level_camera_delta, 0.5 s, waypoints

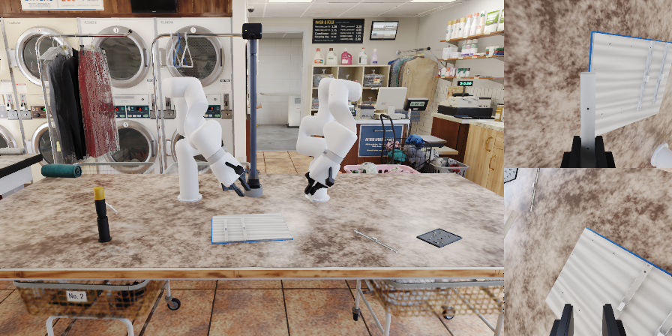R -39 434 1254, 60 80 0, -66 50 -56, 26. L 241 464 1324, -51 86 0, -85 -51 -15, 11. Camera 627, 0 27 96, 100 0 0

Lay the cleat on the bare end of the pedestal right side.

R498475488544552484500 L342482468492509520489
